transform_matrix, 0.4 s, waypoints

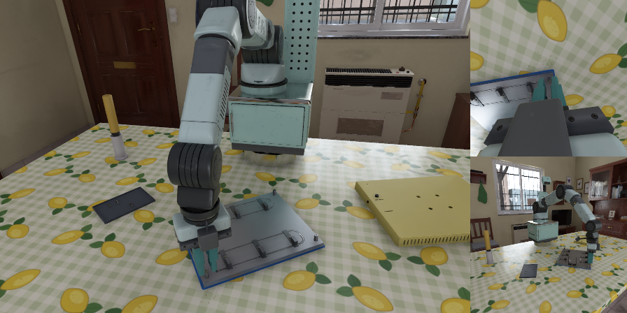R 600 -31 818, 0 -1 -100, 60 -80 0, 14. Camera 1001 154 1282, -85 -25 -46, -26 96 -4
matrix: 0.798 0.603 -0.001 0.600 0.603 -0.798 -0.007 -0.031 -0.005 0.005 -1.000 0.818; gripper: 0.014

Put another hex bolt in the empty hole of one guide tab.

matrix: 0.795 0.606 0.003 0.600 0.606 -0.795 0.005 -0.030 0.006 -0.002 -1.000 0.814
